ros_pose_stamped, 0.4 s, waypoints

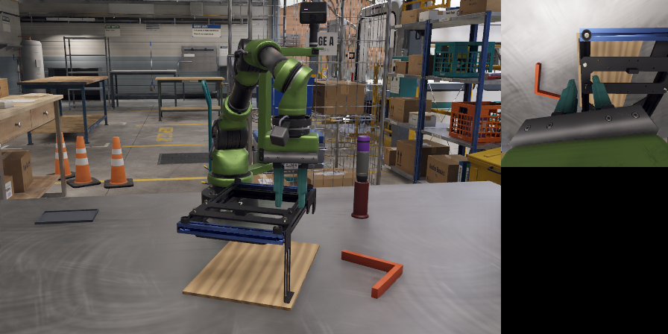R 413 -333 176, 0 0 -100, -87 -49 0, 30. Camera 859 -1052 431, -58 78 -22, 80 60 0
pose: {position: {x: 0.4132, y: -0.3329, z: 0.1762}, orientation: {x: -0.864, y: 0.503, z: 0.001, w: 0.000}}
gripper: {position: 0.0303}

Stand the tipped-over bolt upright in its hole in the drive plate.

pose: {position: {x: 0.4111, y: -0.3331, z: 0.1556}, orientation: {x: -0.829, y: 0.559, z: 0.001, w: 0.001}}
gripper: {position: 0.0133}
